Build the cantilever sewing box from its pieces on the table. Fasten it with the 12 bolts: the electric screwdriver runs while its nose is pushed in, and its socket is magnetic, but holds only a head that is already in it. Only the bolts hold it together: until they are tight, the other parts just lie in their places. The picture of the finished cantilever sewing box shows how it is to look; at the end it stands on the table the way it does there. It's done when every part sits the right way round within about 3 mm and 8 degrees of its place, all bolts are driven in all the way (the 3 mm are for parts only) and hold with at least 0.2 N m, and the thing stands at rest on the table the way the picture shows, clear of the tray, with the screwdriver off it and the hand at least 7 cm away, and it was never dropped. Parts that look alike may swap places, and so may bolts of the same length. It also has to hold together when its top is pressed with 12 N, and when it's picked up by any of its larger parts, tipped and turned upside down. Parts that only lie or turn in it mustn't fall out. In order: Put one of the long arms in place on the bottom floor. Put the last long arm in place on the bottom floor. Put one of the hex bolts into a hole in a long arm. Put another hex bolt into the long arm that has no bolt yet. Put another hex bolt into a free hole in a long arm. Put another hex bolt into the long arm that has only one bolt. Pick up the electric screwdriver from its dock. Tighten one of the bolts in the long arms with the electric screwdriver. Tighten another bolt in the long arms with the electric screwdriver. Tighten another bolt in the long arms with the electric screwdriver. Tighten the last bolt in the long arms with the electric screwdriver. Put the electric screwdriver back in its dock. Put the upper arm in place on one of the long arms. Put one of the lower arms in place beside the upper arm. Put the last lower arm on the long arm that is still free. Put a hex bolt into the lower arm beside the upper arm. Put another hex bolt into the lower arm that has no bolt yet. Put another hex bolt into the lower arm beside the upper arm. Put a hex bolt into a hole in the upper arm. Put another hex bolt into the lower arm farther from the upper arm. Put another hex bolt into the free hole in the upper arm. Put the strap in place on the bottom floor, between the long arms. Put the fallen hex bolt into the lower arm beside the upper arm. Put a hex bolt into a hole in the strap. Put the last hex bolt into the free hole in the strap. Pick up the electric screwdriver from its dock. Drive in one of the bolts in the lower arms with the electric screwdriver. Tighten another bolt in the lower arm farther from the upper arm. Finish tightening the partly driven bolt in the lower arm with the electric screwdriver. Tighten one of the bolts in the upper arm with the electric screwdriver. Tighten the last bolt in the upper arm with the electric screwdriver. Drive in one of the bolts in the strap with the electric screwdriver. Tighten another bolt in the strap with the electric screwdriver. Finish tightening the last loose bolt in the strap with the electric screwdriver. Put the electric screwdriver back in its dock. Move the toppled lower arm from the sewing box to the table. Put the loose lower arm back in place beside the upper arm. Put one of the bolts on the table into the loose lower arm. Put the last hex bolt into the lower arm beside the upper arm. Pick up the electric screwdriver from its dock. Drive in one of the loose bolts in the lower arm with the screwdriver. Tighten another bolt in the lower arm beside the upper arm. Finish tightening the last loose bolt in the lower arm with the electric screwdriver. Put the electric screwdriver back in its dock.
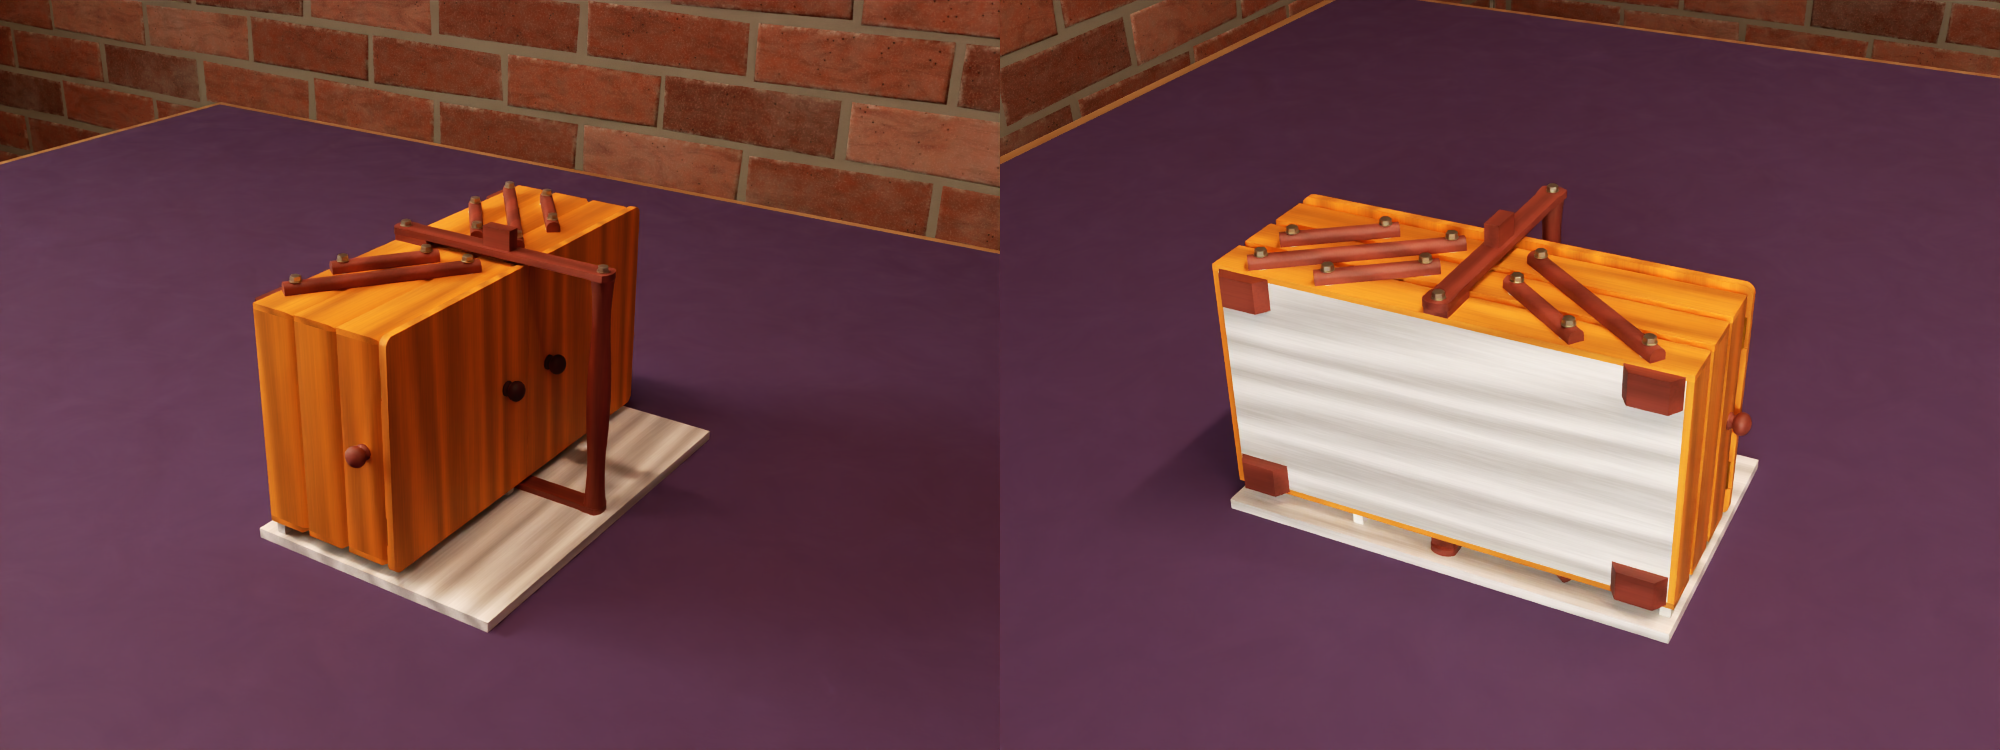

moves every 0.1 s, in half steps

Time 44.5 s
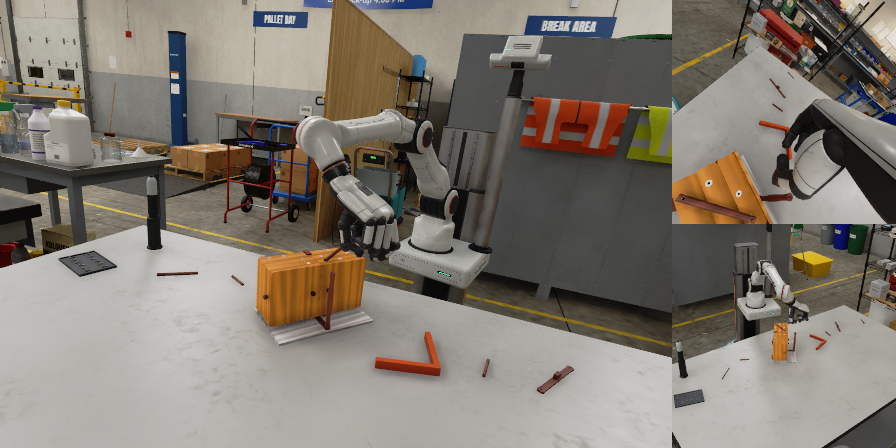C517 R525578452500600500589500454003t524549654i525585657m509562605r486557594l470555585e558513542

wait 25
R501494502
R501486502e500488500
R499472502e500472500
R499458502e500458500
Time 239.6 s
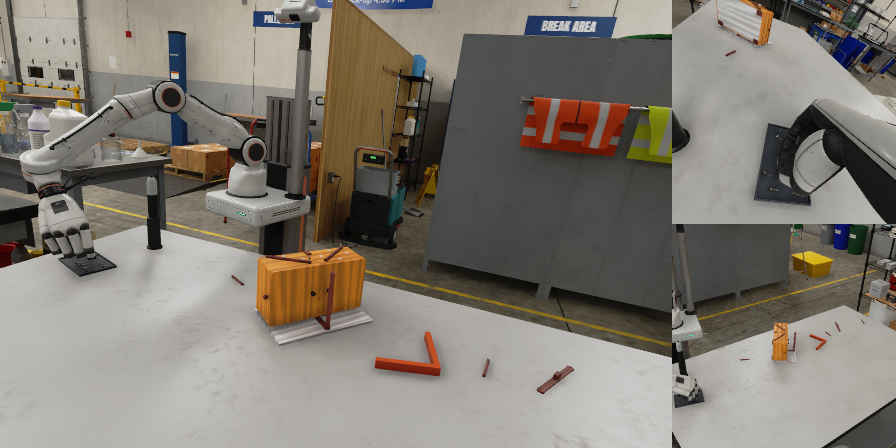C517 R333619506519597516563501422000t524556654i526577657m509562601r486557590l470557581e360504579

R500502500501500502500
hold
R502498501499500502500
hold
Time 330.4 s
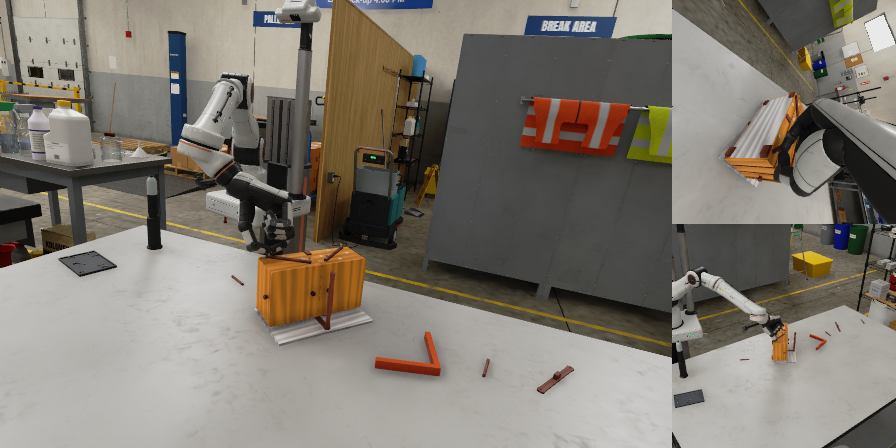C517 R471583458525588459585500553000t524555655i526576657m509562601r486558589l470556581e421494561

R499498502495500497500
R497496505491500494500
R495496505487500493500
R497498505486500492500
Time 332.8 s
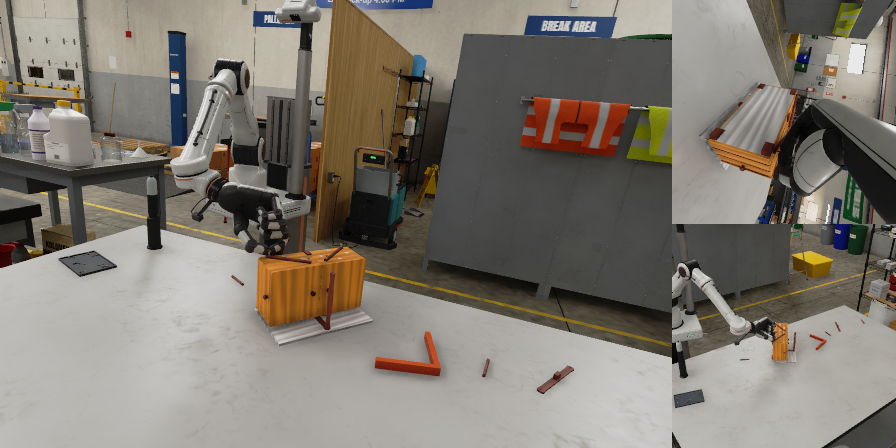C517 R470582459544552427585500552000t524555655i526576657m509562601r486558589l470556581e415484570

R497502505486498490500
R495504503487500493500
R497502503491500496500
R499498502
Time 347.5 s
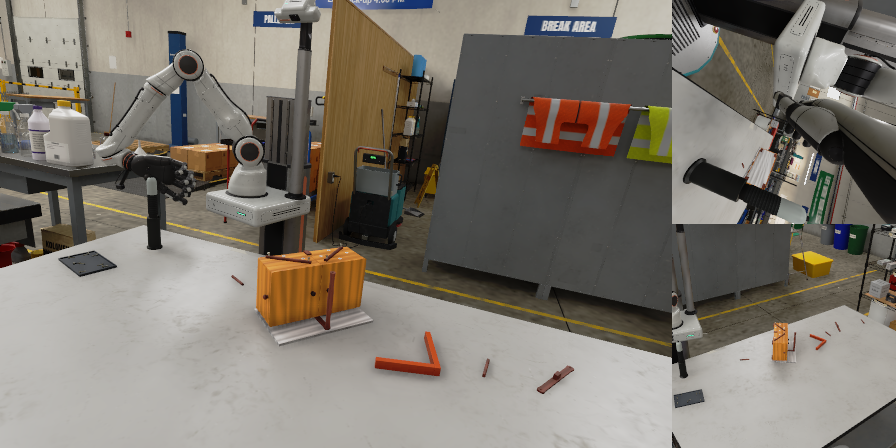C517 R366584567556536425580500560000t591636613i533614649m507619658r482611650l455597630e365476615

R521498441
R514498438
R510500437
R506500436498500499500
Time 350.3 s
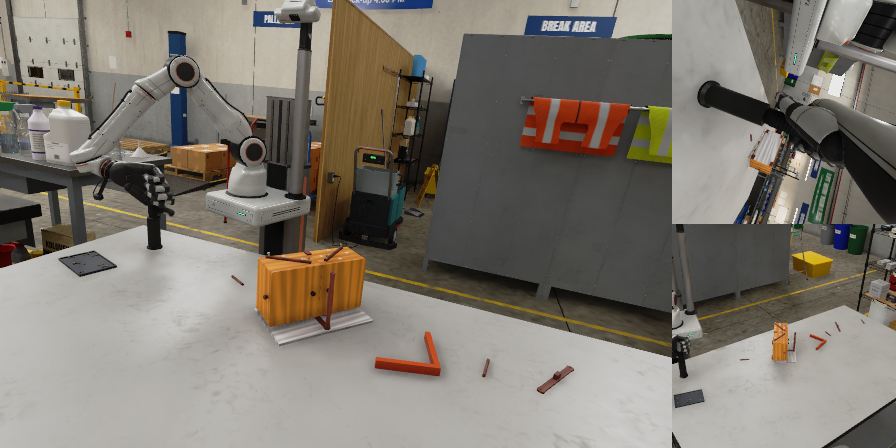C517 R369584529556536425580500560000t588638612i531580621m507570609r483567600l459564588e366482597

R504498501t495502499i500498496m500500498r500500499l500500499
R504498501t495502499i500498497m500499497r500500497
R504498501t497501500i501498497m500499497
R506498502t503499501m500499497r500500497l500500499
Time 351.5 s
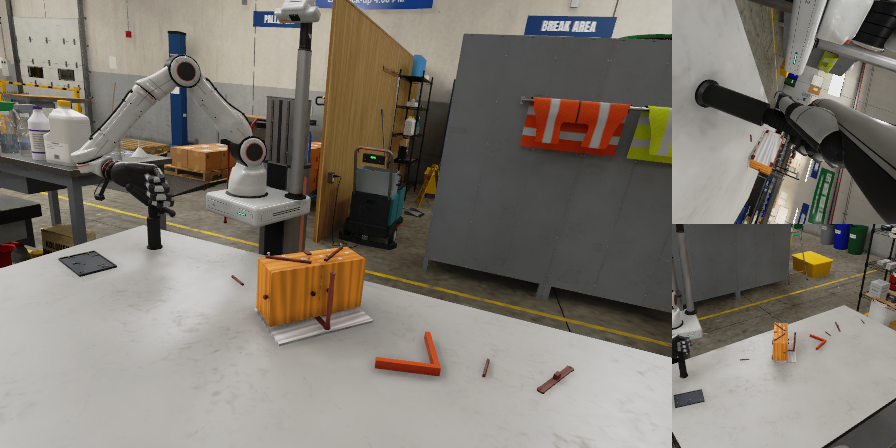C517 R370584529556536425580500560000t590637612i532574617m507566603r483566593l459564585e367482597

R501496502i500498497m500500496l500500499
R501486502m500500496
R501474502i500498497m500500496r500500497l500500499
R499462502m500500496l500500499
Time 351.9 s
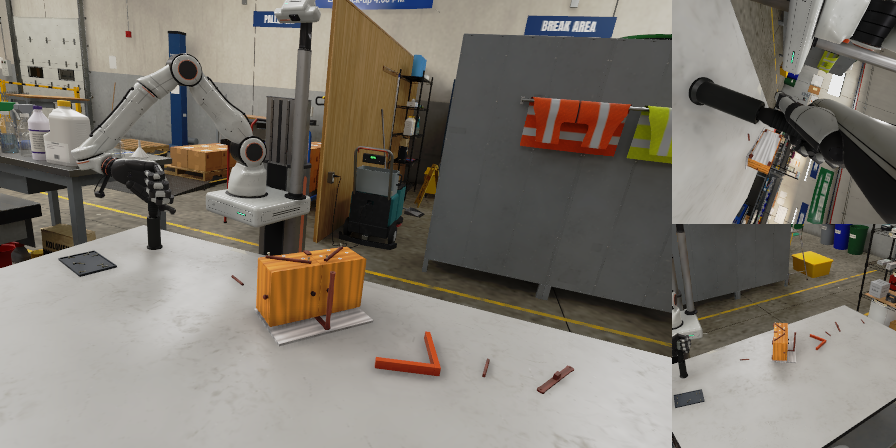C517 R370581529556536425580500560000t590637612i531573616m507565602r483564592l459564584e368481598

R500454500i500498497m500500496
R498446499m500500496r500500497l500500499
R500438500i500499496m500500496
R501434502i500499496l500500499
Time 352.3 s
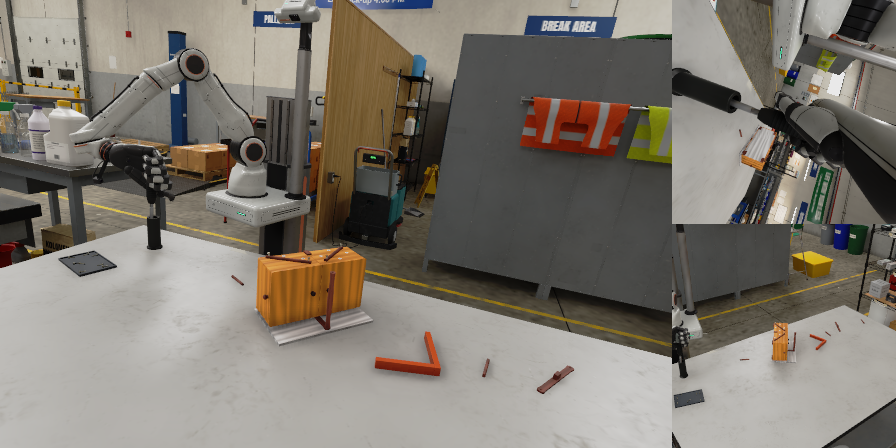C517 R370570529555536425580500560000t590637612i531572615m507563601r483563591l459564583e373476601

R501436504i500499496m500500496r500500497
R499440504i500499496l500500499
R499446504i500499496
R499456502i500499496m500500496r500501497
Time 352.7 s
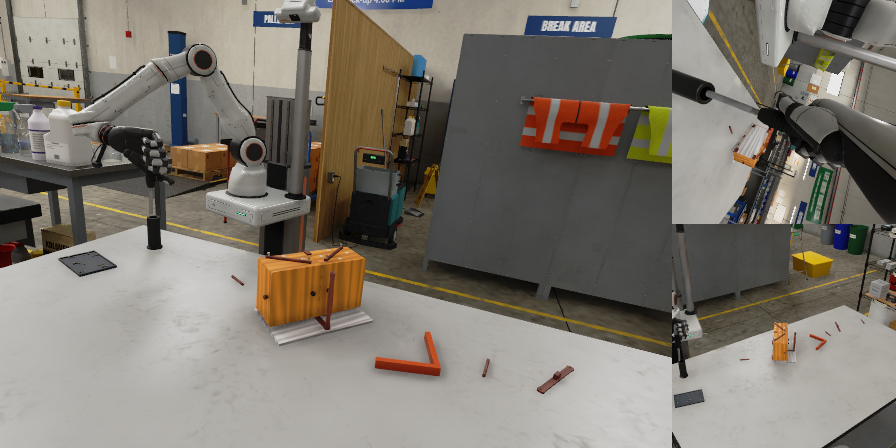C517 R369556529555536425580500560000t590637612i531570614m508562600r483562589l459564582e378471605

R500466500i500499496l500500499
R500480500r500501497
Ri500499496m500500496r500501497
Rl500500499
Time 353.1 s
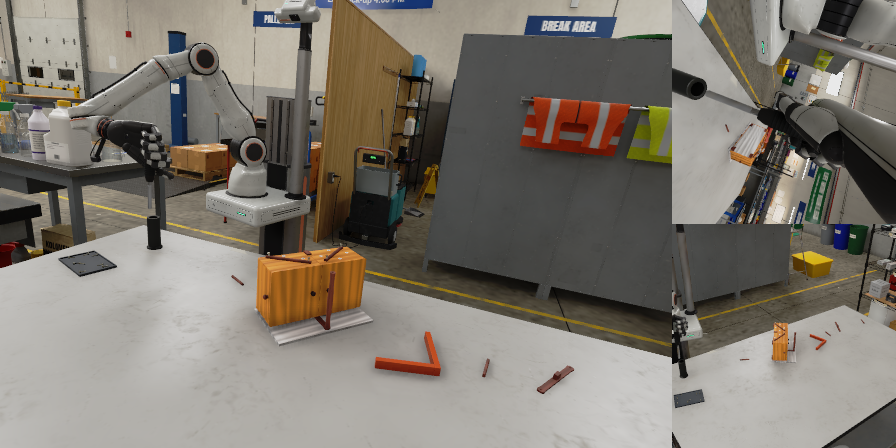C517 R369553529556536425580500560000t590637612i531569614m508561598r483561588l459564581e379470606

Ri500499496m500501496
Ri500499496m500501496r499501497
Rl499500499
Ri500499496m500501496
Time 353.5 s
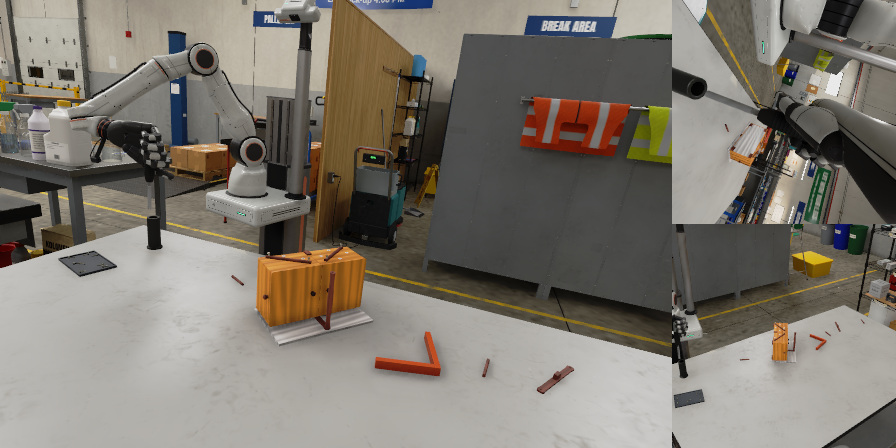C517 R369553529556535425580500560000t590637612i531568613m508560597r483560587l458564580e379470606

Rm500501496r500501497
Ri500499496l500500499
Rm500501496
Ri500499496m500501496r500501497
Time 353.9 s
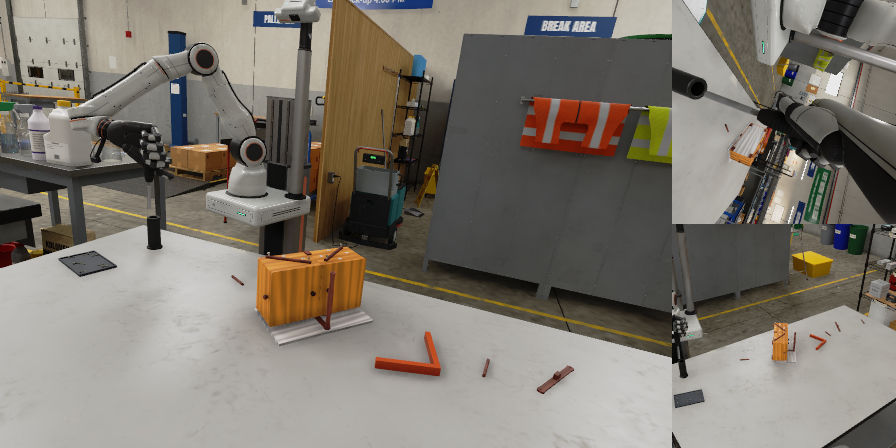C517 R369553529556535425580500560000t590637612i531566612m508559596r483559586l458564579e379470606

Rl500500499
Ri500499496m500501496
Rr500501497
Ri500499496m499501496l500500499
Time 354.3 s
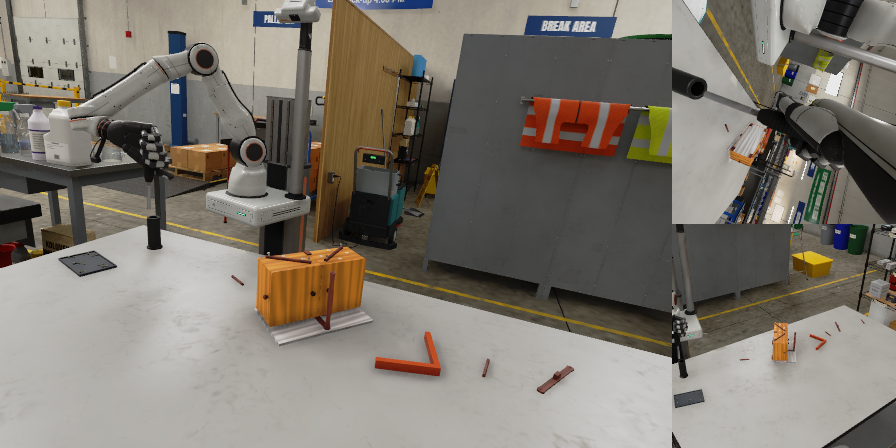C517 R369553529556535425580500560000t590637612i531565612m508558595r483559584l458564578e379470606

Rm499501496
Ri500499496m500501496r500501497
Rm500501496l500500499
Ri500499495m500501496
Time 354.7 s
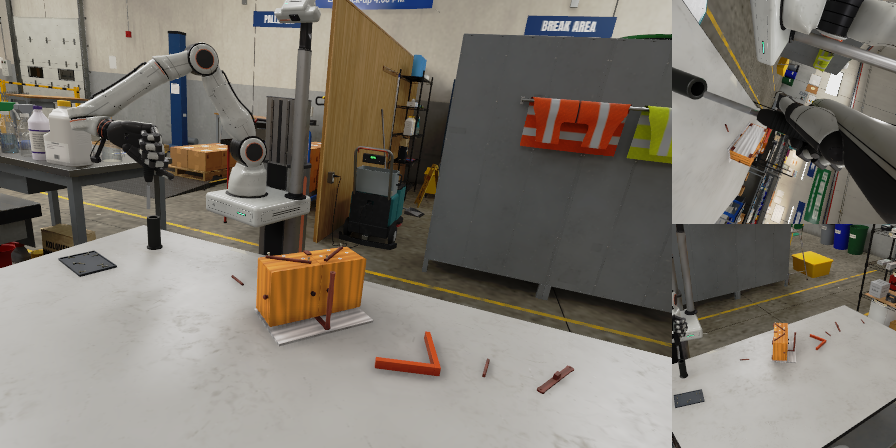C517 R369553529556535425580500560000t590637612i531564611m508557593r483558583l458564577e379470606

Rm500501496r499501497
Rm500501496l500500499
Rm500501496
Ri500499495m500501495r500501497
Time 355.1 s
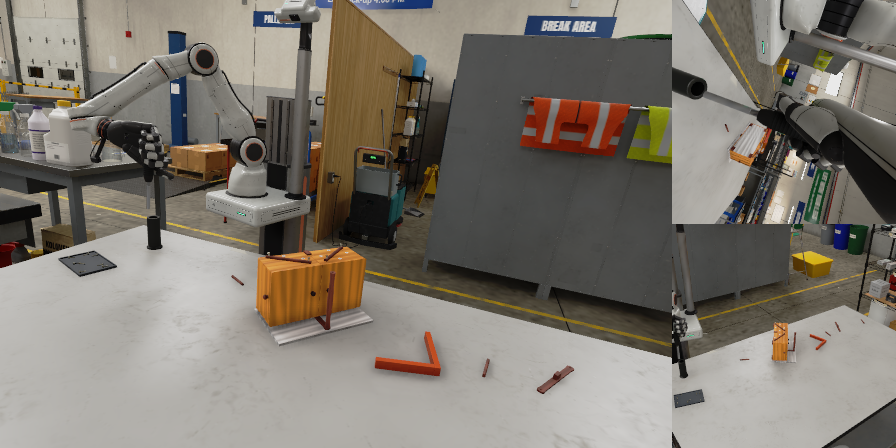C517 R369553529556535425580500560000t590637612i531563610m508556592r483557582l458564576e379470606

Rl500500499
hold
Rm500502495r500502497
Ri500500495l500500499
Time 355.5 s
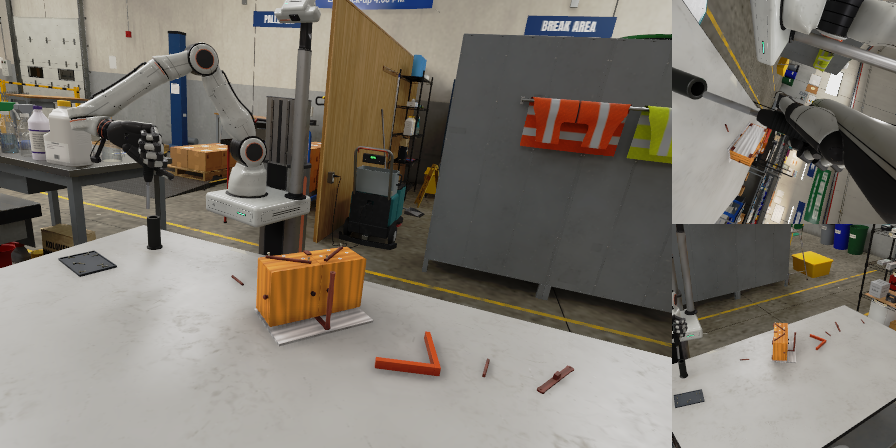C517 R369553529556535425580500560000t590637612i531562609m508555590r483557581l458564575e379470606

hold
Rm500502496r499502497
Ri500500495l500500499
Rm500502496
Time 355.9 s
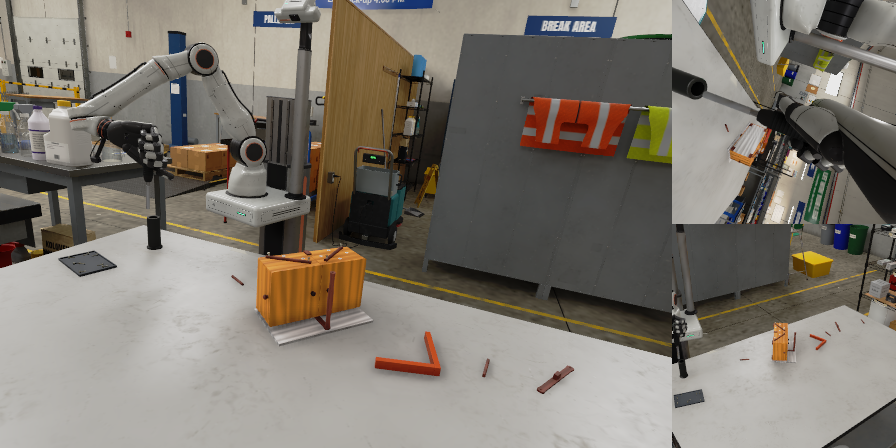C517 R369553529556535425580500560000t590637612i531561608m508555590r483556580l458564574e379470606

Rr500502497
Ri500500495m500502496l500500499
R504494499502502501500
R510484492501504502500m499502496
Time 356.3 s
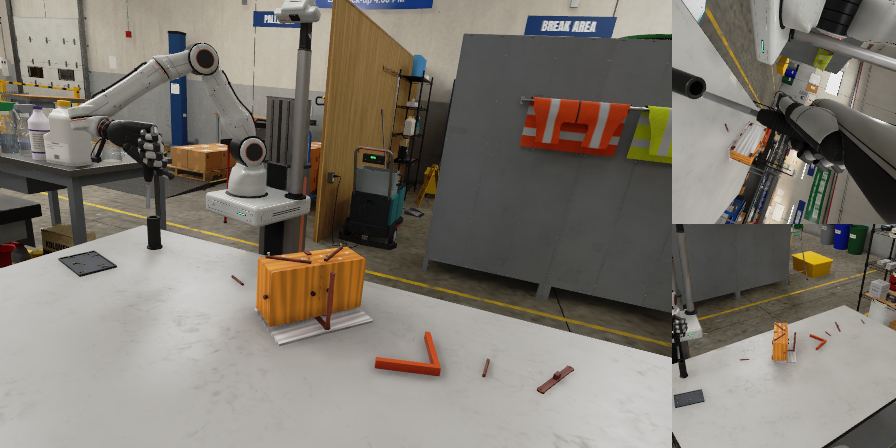C517 R370552529555536425581500559000t590637612i531561608m508555589r483556580l458563573e379470606

R519474482501508502500r499502497l500500499
R532470471501510502500i500500495m500502496
R543472462501514502500m500502496
R551476453501518502500m500502496r500502497
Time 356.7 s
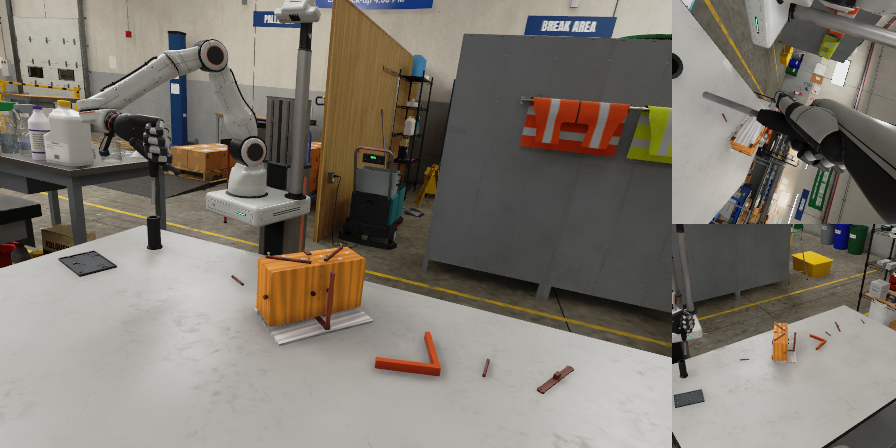C517 R377547520547537420586501551000t590637612i531560607m507554588r483556579l459563573e386467608

R559478447500520500500m500502496l500500499
R567482439498520499500m500502496
R575484435498520501500i501500495m500502496
R577484435496520499500m500502496r499502497
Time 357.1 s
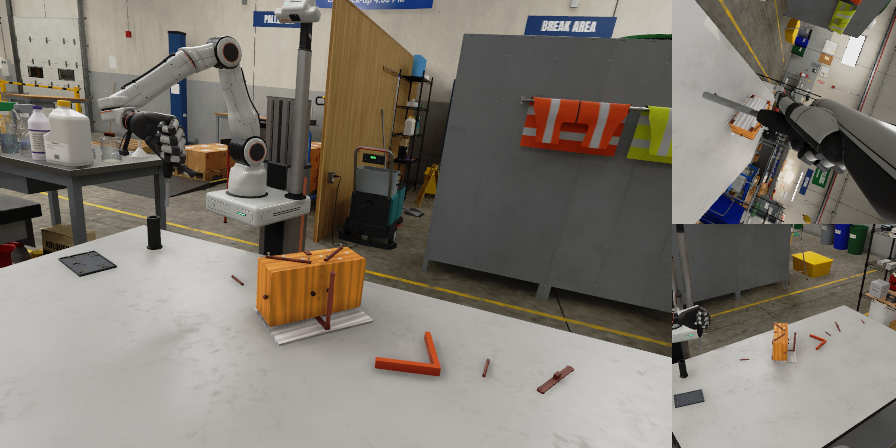C517 R392544506535535413593502538000t590637612i531560607m508554586r483555578l459563572e397463612

R577486435496522499500m500502496l500500499
R577490435496522499500i500500495m500502496
R579492436497520497500m500502496r500502497
R581492436497520497500m500502496
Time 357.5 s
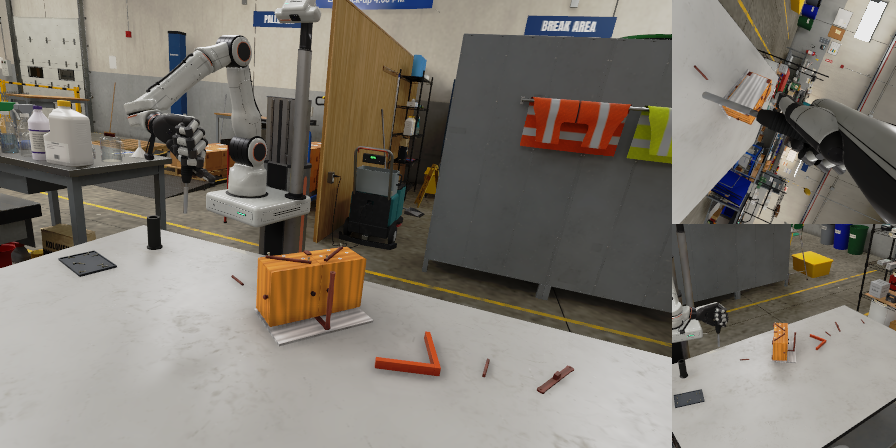C517 R408542490521532408598501522000t590637612i531559607m508553585r483555577l459562571e405460614

R581490436497522497500i500500495m500502496l500500499
R578488439495520497500m500502496r499502497
R578486438497520495500i500500495m500502496
R575486435497520495500m500502496
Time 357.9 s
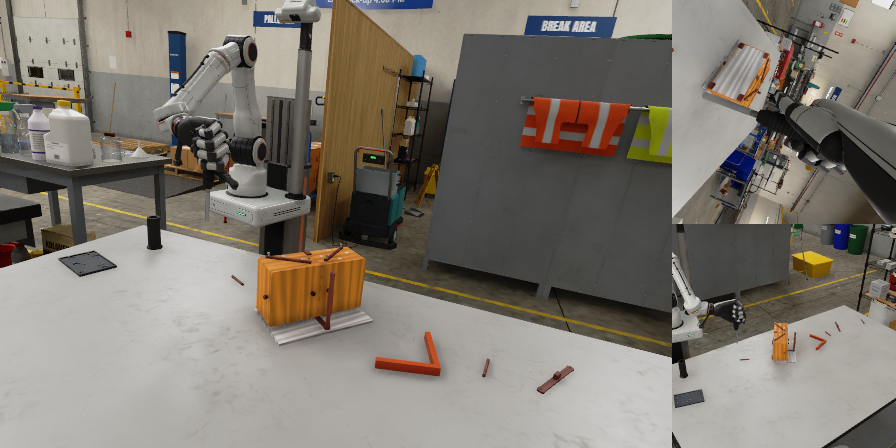C517 R424540474506529405600499506000t590637612i531558606m508552584r483554576l459562571e411460615

R575484435497518495500i500500495m500502496r500502497l500500499
R575482435499516496500
R575480435499516496500i500500495m500502496
R572480436501516498500i500501495r500502497
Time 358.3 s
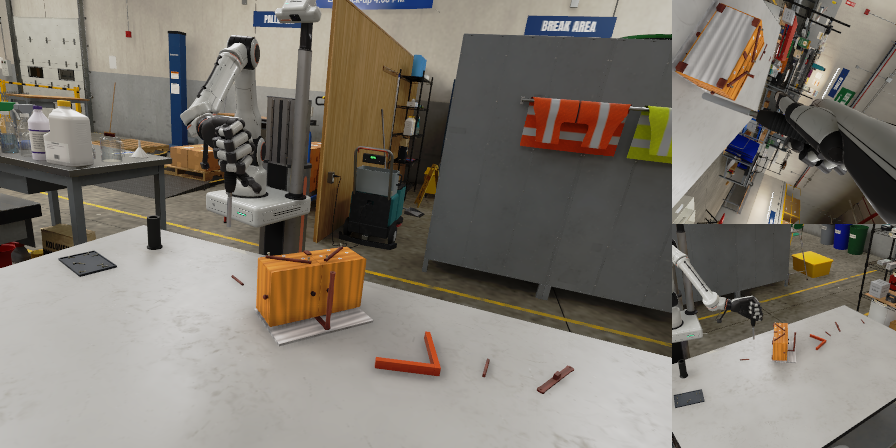C517 R438538461495529404600497493000t590637612i531557605m508552582r483554576l459562570e414461610

R574484437501516498500i500501494m500502496
R576484437501514498500l500500499
R575488441502512501500r499502497
R570490446502508501500i500501495
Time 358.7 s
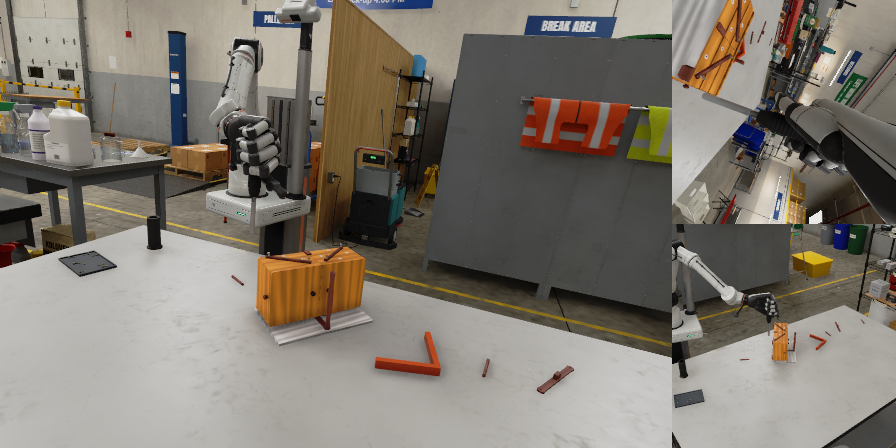C517 R456535444482530406598497481000t590637612i531557605m508552581r483554574l459561569e420464601

R561498456502506501500
R541508469502504501500r500502497
R525520484500502500500i500501494l499500499
R510526494
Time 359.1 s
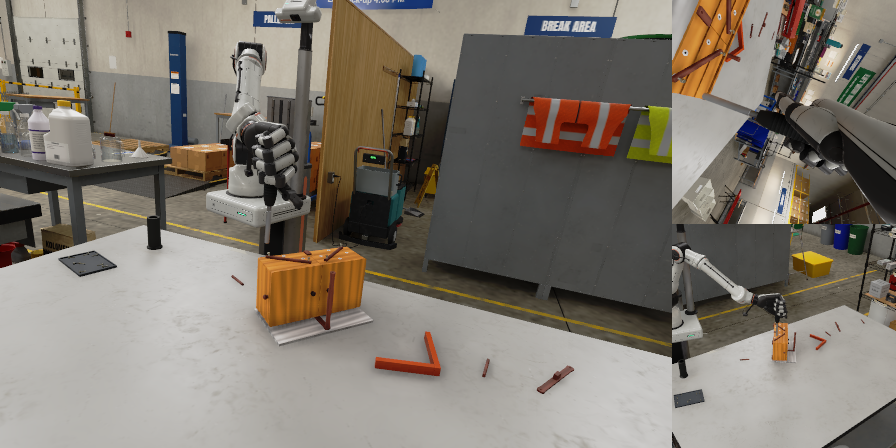C517 R464539438479531407597498477000t590637612i531556604m508552580r483553573l458561569e424467594

R502526501r500502497
R499512504
R499502504i500501494l500501499
hold
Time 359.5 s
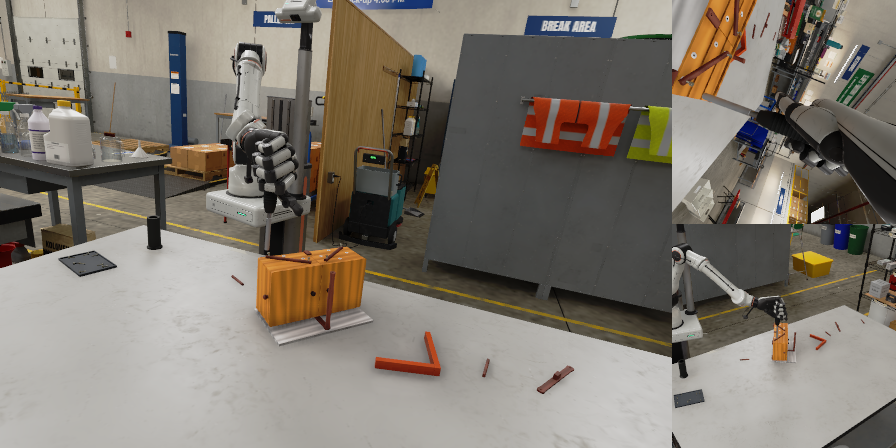C517 R464542438479531407597498477000t590637612i531556604m508551580r483553572l458561568e425468592

Rr500502497
hold
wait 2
Ri500501494
hold
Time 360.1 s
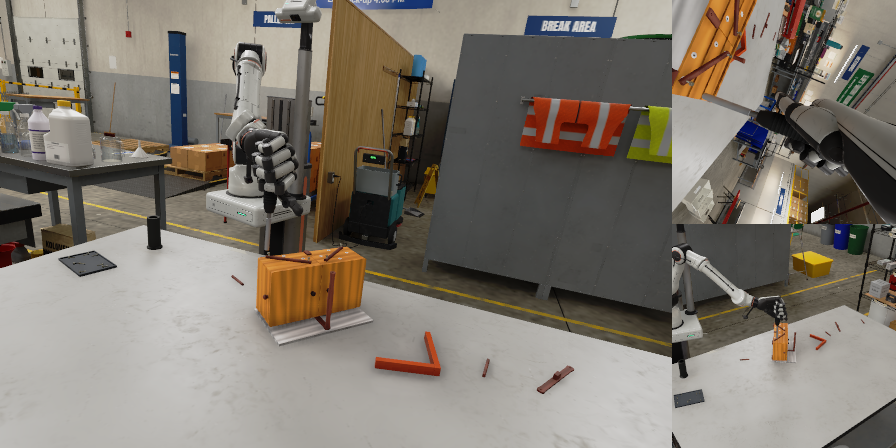C517 R464542438479531407597498478000t590637612i531556604m508551580r483553572l458561568e425468592

hold
Rr500502497
hold
hold
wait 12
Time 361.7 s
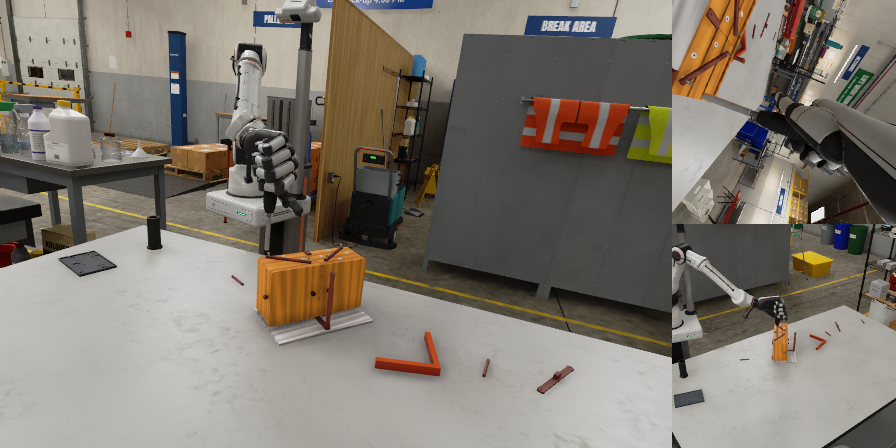C517 R464542438479531407597498478000t590637612i531555603m508551580r483553571l458561568e425468592

R503504503
R507514504
R507520504
R503520503
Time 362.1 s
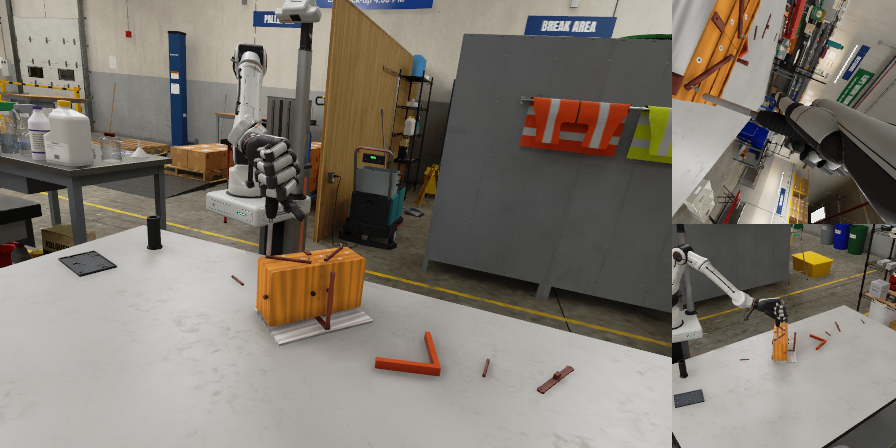C517 R465545438479531407597498477000t590637612i531555603m508551580r483553571l458561568e425469591

R501518502
R501512502
R501506504
hold
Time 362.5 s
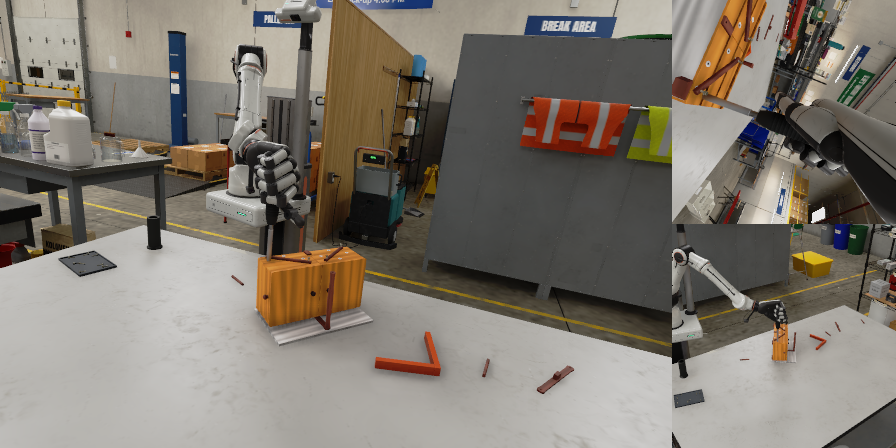C517 R465549438479531407597498478000t590637612i531555603m508551580r483553571l458561568e426470589

R499500504
R499500502
hold
hold
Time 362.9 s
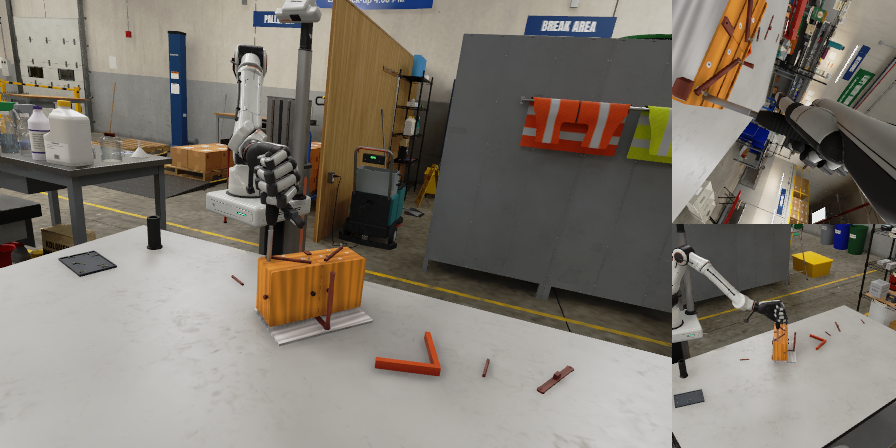C517 R465549438479531407597498478000t590637612i531555603m508551580r483553571l458561568e426470589

hold
hold
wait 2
R499490504
R499476504
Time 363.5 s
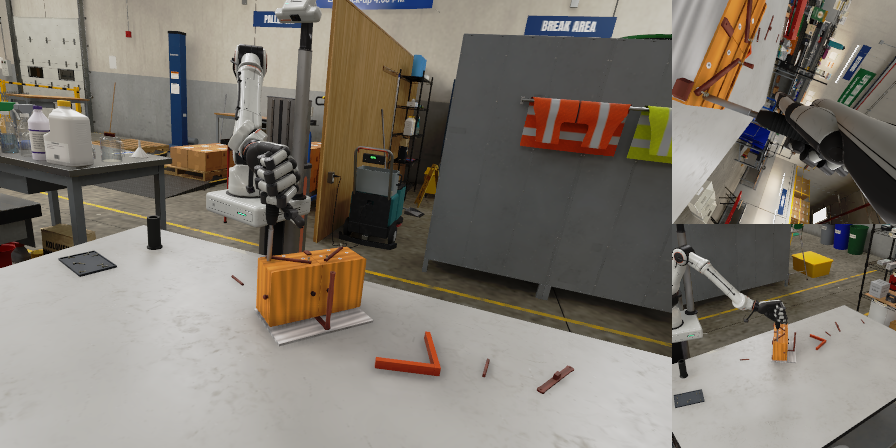C517 R465548438479531407597498478000t590637612i531555603m508551580r483553571l458561568e426470589

R498460506
R496454509499500498500
R494468517499500496500
R490486524
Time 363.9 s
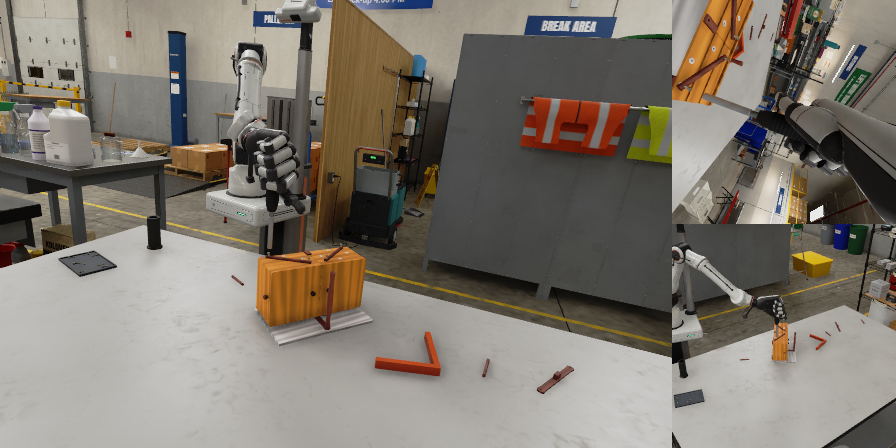C517 R464541440480530407597496478000t590637612i531555603m508551580r483553571l458561568e425467593

R492498523501502498500
R495502517
R497504510501500498500
hold
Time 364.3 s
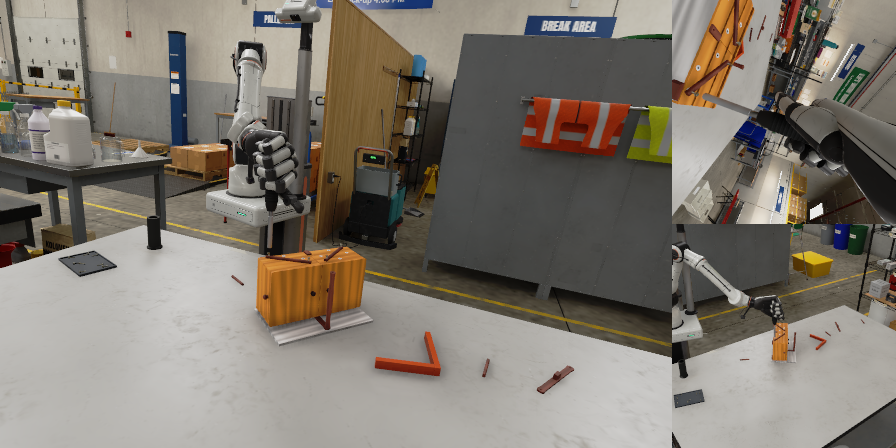C517 R463542443480530407597495477000t590637612i531555603m508551580r483553571l458561568e424466595

hold
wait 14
R499498504
R499502502
R499504502
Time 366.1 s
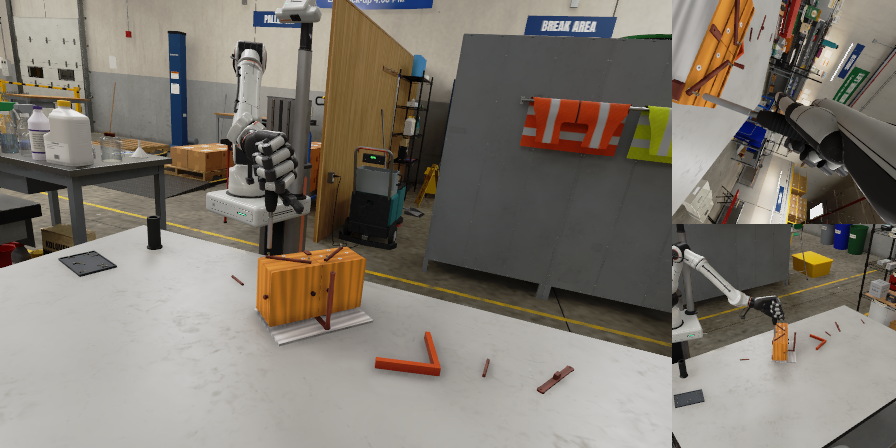C517 R463543443480530407597495477000t590637612i531555603m508551580r483553571l458561568e424466595

R499506502
R498504501
R498504501
R499502502
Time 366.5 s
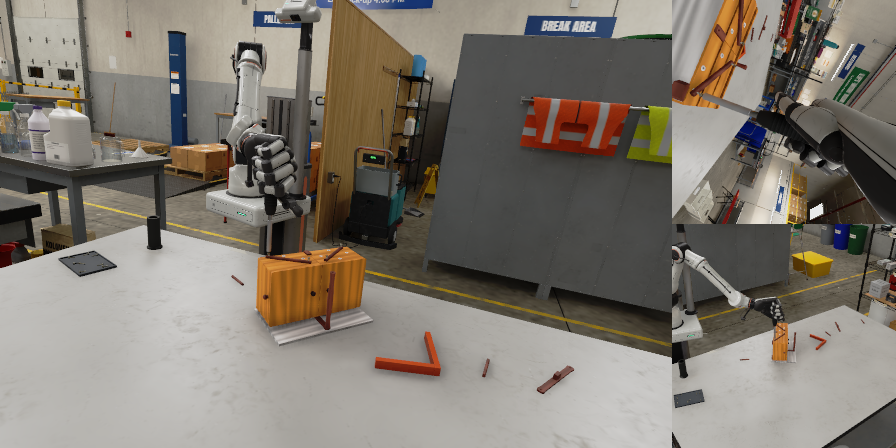C517 R463544442480530407597495477000t590637612i531555603m508551580r483553571l458561568e424467594

R499500502
R499498502
R499498502
hold
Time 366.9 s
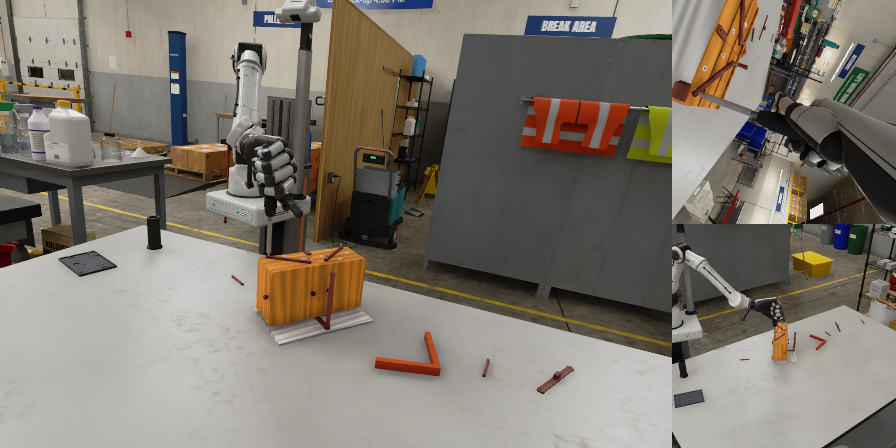C517 R463545442480530407597495477000t590637612i531555603m508551580r483553571l458561568e424467594

R499498504
R499498504
hold
hold
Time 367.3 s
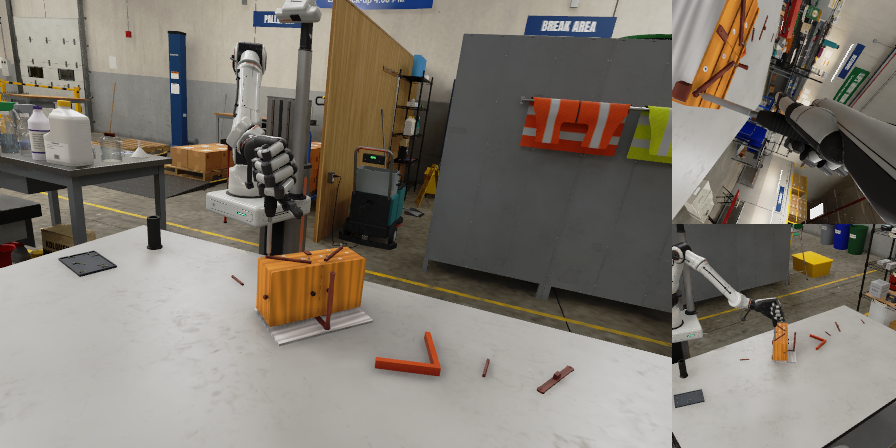C517 R463545442480530407597495477000t590637612i531555603m508551580r483553571l458561568e424467593

R499498504
hold
hold
hold
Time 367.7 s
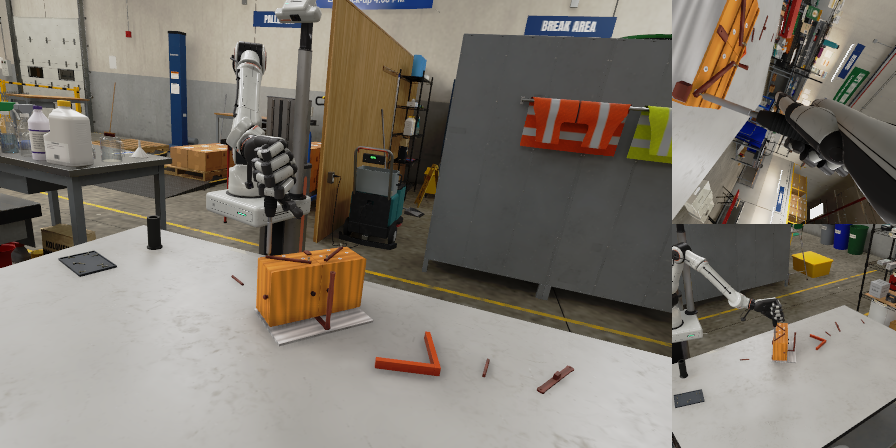C517 R463545442480530407597495477000t590637612i531555603m508551580r483553571l458561568e424467593

hold
hold
hold
R501498504
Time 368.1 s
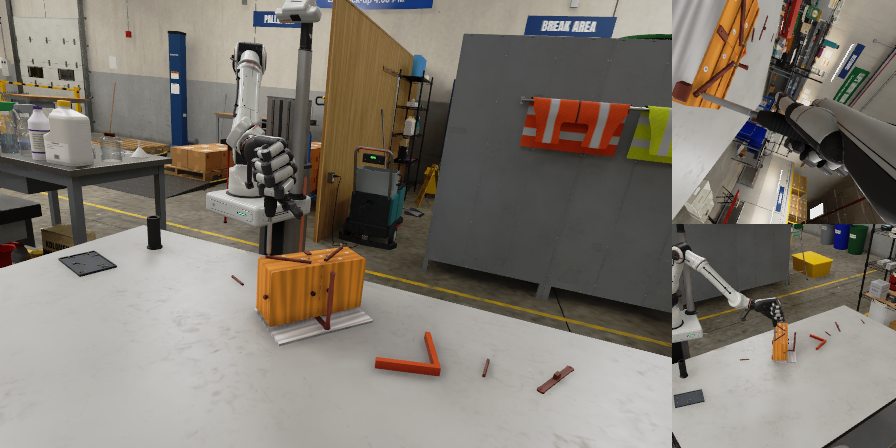C517 R463545442480530407597495477000t590637612i531555603m508551580r483553571l458561568e424467593

hold
hold
hold
hold
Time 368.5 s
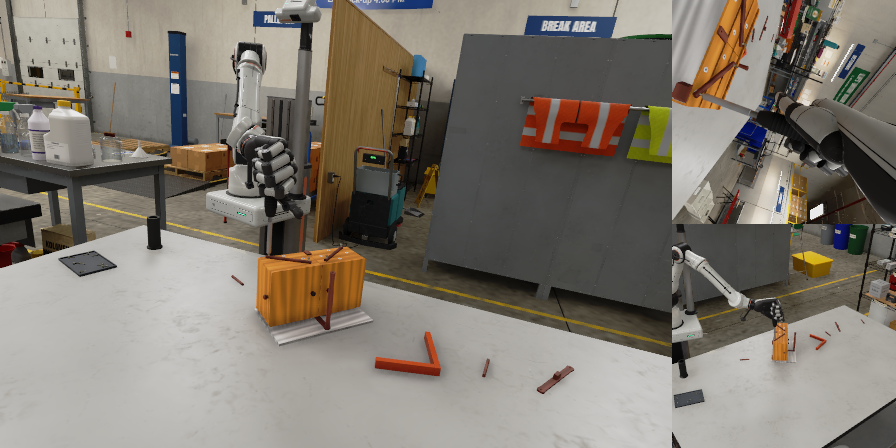C517 R463545443480530407597495477000t590637612i531555603m508551579r483553571l458561568e424467594

R499498504
hold
Rr500502497
hold
